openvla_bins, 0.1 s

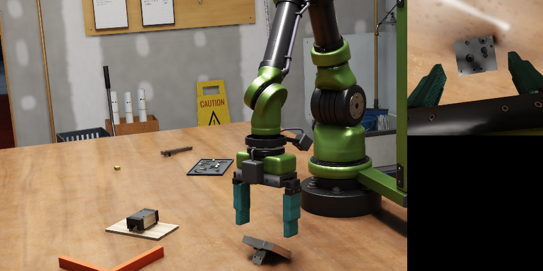R 107 150 1088, 2 99 17, 72 10 -68, 94. Camera 455, -7 -97 -22

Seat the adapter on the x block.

128 134 128 128 128 128 255
